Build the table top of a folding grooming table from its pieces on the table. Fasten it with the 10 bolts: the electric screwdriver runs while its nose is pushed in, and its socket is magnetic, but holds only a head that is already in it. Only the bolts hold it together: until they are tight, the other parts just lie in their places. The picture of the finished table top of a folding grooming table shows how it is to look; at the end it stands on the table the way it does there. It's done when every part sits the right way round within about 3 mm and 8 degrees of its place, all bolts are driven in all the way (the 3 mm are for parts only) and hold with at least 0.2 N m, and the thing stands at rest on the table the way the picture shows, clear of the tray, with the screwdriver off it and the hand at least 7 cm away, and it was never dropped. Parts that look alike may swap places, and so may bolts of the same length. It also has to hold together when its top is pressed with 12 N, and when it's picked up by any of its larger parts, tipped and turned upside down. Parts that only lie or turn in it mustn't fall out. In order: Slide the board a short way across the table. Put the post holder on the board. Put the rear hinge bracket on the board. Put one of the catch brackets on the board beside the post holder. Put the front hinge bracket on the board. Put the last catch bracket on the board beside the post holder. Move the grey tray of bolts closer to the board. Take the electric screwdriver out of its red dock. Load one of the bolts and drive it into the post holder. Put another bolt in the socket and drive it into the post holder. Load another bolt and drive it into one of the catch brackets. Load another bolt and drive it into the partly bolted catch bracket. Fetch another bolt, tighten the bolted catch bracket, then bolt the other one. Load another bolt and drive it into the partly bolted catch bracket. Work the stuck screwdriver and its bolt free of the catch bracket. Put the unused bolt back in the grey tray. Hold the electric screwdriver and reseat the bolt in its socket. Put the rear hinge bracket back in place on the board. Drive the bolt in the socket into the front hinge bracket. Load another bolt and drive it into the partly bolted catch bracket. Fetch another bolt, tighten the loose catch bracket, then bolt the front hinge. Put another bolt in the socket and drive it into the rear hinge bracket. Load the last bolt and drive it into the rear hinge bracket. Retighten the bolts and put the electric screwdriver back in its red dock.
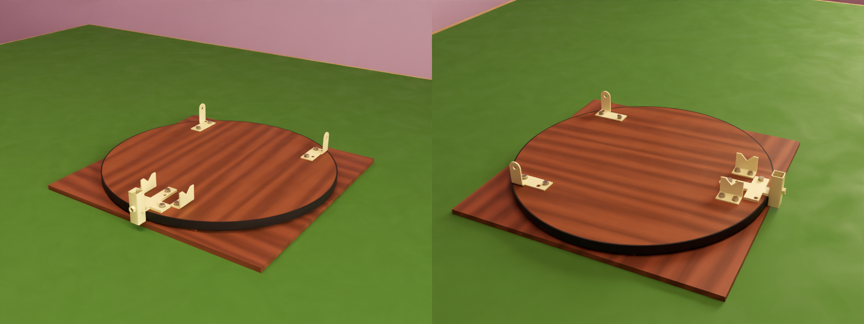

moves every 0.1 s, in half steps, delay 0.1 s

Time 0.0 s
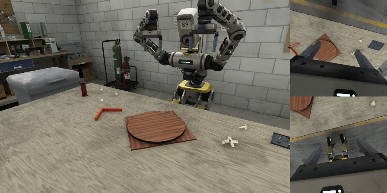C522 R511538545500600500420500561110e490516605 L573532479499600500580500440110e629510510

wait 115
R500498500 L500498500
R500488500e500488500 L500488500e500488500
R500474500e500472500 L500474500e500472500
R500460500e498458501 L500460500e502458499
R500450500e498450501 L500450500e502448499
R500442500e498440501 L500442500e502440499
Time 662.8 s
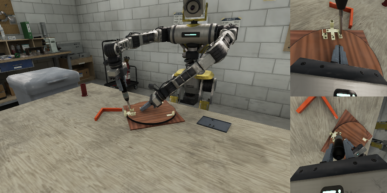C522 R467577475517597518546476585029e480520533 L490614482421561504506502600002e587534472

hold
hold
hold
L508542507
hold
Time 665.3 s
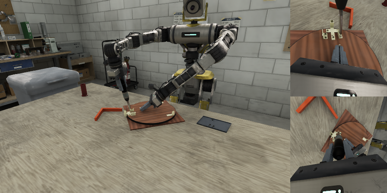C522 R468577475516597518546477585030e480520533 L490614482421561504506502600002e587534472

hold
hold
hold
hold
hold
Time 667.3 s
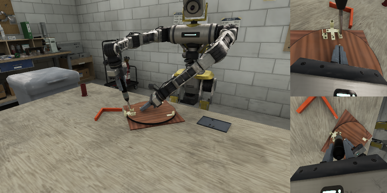C522 R467577475516597518546476585030e480520533 L490614482421562504506501600002e587534472

hold
hold
hold
hold
hold
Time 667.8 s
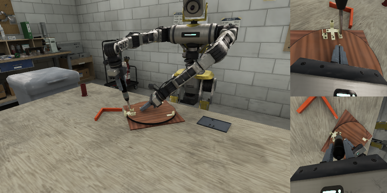C522 R467577475516597518546476585030e480520533 L490614482421562504506501600002e587534472

hold
L508540507
hold
hold
hold
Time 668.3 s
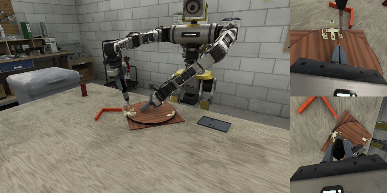C522 R467577475517597518546476585030e480520533 L490614482421562504506501600002e587534472

hold
hold
hold
hold
hold
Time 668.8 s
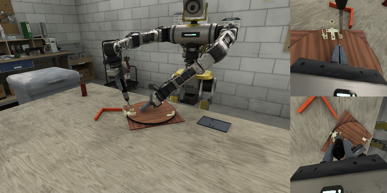C522 R467577475517597518546476585030e480520533 L490614482421562504506501600002e587534472

hold
hold
hold
hold
hold
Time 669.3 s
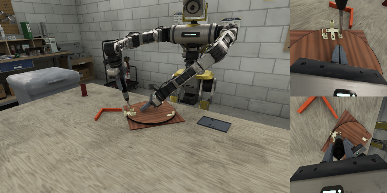C522 R467576475516597518546477586030e479520534 L490614482421562504506501600002e587534472

hold
hold
hold
hold
hold
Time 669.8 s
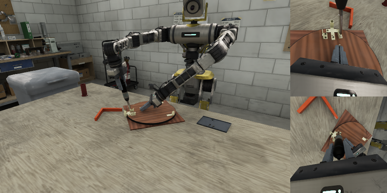C522 R467576475517597518546476585030e480520533 L490614482421562504506501600002e587534472

hold
hold
hold
hold
hold
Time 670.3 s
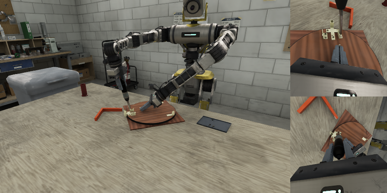C522 R467576475517597518546476585030e480520533 L490614482421562504506501600002e587534472

hold
hold
hold
hold
hold
